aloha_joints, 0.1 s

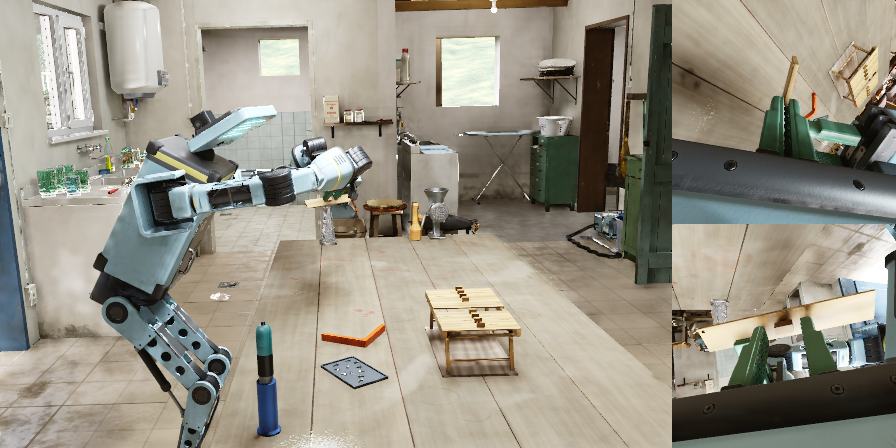R joints 126 12 -85 56 -39 90 102, 543 27 1069, -45 62 -65, -81 -59 0, 33. L joints 110 35 -56 105 -99 80 102, 562 79 1067, 37 -52 -77, 45 -62 64, 3. Torso joints 377. Base. Camera 609 -2129 1416, -2 98 -20, 100 2 -3
[1.912, 0.613, -0.980, 1.837, -1.729, 1.399, 1.774, 0.03, 2.204, 0.208, -1.476, 0.970, -0.676, 1.567, 1.788, 0.30, 0.377, 0.000, 0.000, 0.000]

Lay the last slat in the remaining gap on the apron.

[1.911, 0.614, -0.980, 1.837, -1.729, 1.398, 1.774, 0.00, 2.194, 0.210, -1.479, 0.995, -0.681, 1.544, 1.796, 0.30, 0.377, 0.000, 0.000, 0.000]
